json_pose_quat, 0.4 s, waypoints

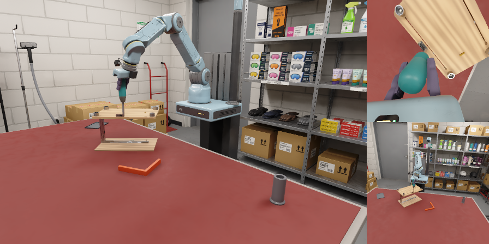R 652 62 319, 12 -32 -94, -94 -33 0, 34. Base. Camera 1227 1086 450, -66 -70 -26, -73 68 1
{"arm": {"position": [0.652, 0.062, 0.319], "rotation": [0.099, 0.803, -0.569, 0.144], "gripper": 0.034}, "base": [0.000, 0.000, 0.000]}

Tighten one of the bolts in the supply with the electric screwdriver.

{"arm": {"position": [0.652, 0.061, 0.314], "rotation": [0.099, 0.804, -0.569, 0.142], "gripper": 0.000}, "base": [0.000, 0.001, 0.000]}
